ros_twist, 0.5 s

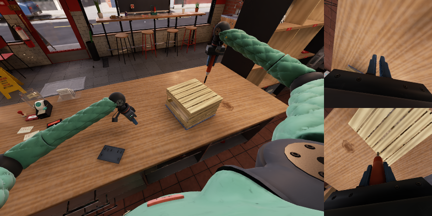R 764 -653 1132, 0 1 -100, 36 93 1, 30. L 637 -36 893, -14 -29 -95, 90 36 -24, 10. Base. Head -21 46. Camera 140 -35 1523, 64 -25 -73, -36 -93 0

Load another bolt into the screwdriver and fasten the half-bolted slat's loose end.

right_twist: {linear: {x: 0.006, y: -0.014, z: -0.003}, angular: {x: 0.00, y: 0.00, z: 0.00}}
right_gripper: {position: 0.021}
left_twist: {linear: {x: -0.042, y: 0.142, z: -0.054}, angular: {x: -0.02, y: -0.47, z: -1.62}}
left_gripper: {position: 0.010}
cmd_vel: {linear: {x: 0.000, y: 0.000}, angular: {z: 0.000}}
head: {pan: 0.00, tilt: 0.00}
